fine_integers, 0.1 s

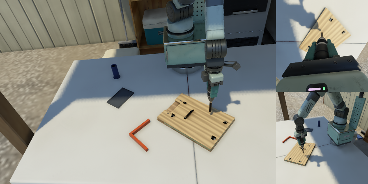R 462 90 947, 0 0 -100, 98 21 0, 36. Camera 1205 -51 1654, -72 -19 -67, -10 98 -16
46204,8981,94699,-19736,-24428,-5,3556

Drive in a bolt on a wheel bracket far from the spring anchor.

49016,12281,94453,-20040,-24177,-2,0
